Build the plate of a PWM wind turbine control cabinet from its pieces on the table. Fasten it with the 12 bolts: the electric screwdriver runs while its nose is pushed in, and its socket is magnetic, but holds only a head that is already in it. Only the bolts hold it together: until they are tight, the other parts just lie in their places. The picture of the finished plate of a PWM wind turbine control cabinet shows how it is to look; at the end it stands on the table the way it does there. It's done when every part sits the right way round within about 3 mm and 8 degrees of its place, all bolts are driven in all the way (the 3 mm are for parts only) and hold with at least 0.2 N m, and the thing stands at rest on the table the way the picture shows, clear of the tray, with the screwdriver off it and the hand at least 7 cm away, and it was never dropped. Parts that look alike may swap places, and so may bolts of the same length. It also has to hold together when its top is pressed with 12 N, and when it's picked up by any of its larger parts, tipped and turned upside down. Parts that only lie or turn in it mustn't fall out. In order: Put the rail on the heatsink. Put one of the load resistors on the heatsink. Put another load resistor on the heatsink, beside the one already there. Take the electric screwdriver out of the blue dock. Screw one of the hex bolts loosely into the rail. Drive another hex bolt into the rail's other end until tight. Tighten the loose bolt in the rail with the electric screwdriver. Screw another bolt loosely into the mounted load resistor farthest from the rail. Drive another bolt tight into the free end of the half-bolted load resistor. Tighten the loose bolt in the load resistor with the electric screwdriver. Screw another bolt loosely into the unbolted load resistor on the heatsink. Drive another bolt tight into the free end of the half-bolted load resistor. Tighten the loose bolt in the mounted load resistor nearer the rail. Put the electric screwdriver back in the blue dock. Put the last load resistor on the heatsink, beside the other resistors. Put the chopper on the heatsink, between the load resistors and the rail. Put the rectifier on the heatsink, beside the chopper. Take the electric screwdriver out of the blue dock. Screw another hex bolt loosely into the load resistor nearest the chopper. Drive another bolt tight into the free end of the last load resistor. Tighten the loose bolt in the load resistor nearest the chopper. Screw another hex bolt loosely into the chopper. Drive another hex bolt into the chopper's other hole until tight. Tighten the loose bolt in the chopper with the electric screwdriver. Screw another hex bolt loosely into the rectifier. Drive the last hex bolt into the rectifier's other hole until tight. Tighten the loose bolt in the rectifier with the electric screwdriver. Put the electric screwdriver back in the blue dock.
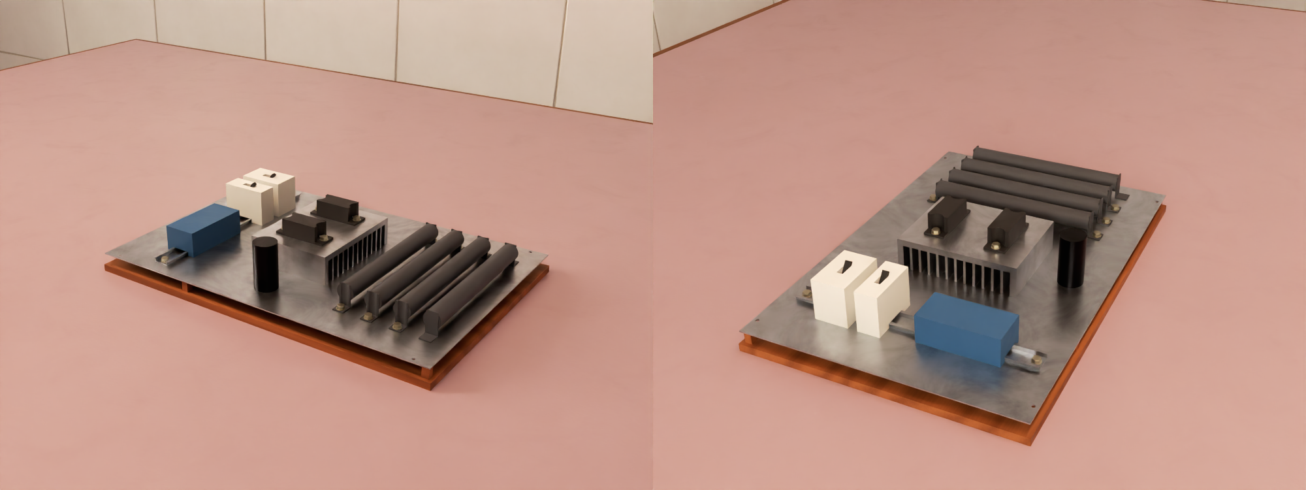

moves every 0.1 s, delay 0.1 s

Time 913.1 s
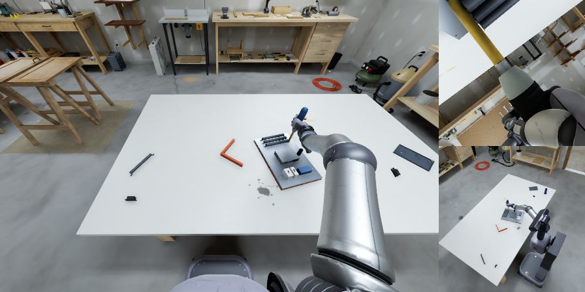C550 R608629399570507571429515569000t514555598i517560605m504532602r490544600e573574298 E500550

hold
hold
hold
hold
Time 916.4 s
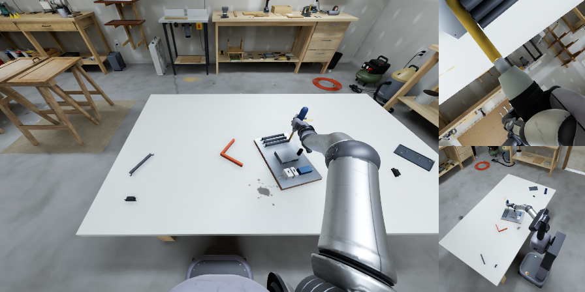C550 R608628398571507571429516569000t514554599i517560605m504532602r490544600e573572297 E500550

R500473499
R501469499
R501471500t501512493m500496497
R501477500
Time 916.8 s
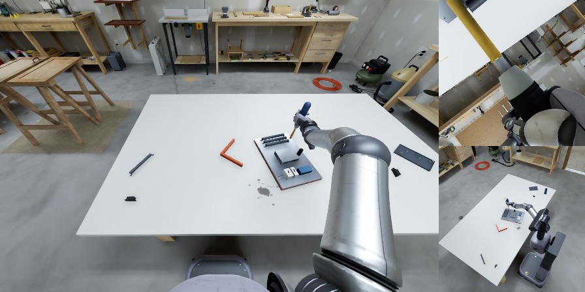C550 R608620399571506571429515569000t514555598i517560605m504533602r490544600e573567297 E500550

R500484500
R499490499t501513492m500497499
hold
hold
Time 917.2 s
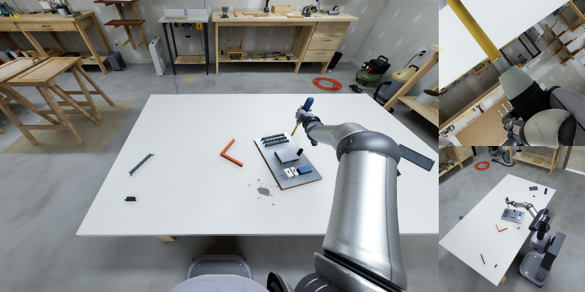C550 R609616399571507571429515569000t514554599i517560605m504532602r490544600e573563296 E500550

hold
hold
Rt501512493
hold
Rm500496497
R499498499t501513492
hold
Rm500497499
hold
hold
hold
hold
Rt501512493
hold
Rm500495497
Rt501513492
hold
Rm500496498
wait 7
R499498498
R498498497t501512493
R498497491
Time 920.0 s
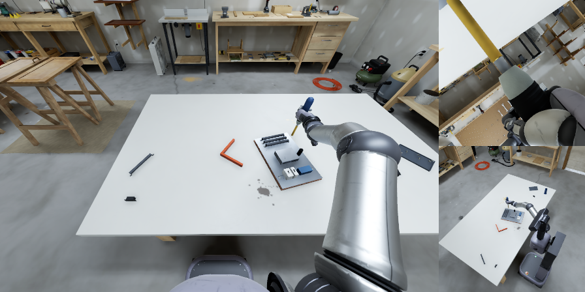C550 R609616399571506571429515569000t514555598i517560605m504533602r490544600e573563296 E500550

R498497483
R499497476t501513492
R499498472
R499498476e510484488
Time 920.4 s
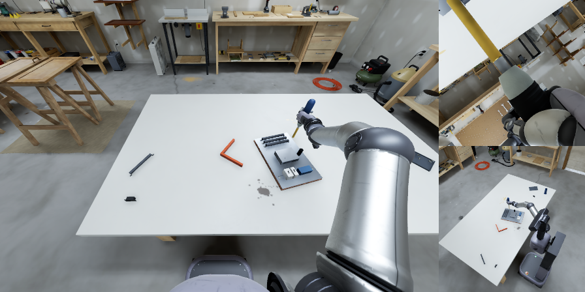C550 R608616394571506571429515569000t514554599i517560605m504532602r490544600e574559294 E500550

R499498483
hold
hold
hold
